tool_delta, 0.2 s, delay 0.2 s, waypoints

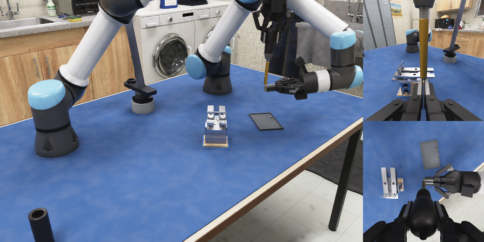R 292 223 1099, 0 100 3, 100 1 -6, 35. L 315 406 1100, -99 15 5, 5 0 100, 2. Camera 592, -1 44 90, 100 1 0

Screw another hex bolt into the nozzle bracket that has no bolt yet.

R500500505501500500465 L502500499500500500498
